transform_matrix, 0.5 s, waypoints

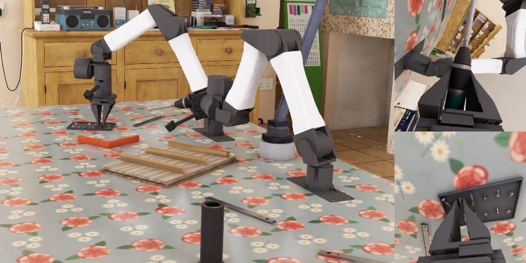R 381 -489 15, -1 0 -100, 88 -47 -1, 12. L 180 -218 127, -21 -98 3, 33 -4 94, 35. Camera 938 1542 473, -40 -89 -22, -92 40 2
right matrix: 0.471 0.882 -0.011 0.381 0.882 -0.471 -0.003 -0.489 -0.008 -0.008 -1.000 0.015; gripper: 0.012
left matrix: 0.920 0.329 -0.211 0.180 -0.210 -0.039 -0.977 -0.218 -0.330 0.943 0.033 0.127; gripper: 0.035

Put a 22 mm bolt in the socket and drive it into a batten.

right matrix: 0.472 0.882 -0.004 0.383 0.882 -0.472 -0.004 -0.489 -0.005 -0.001 -1.000 0.016; gripper: 0.002
left gripper: 0.025
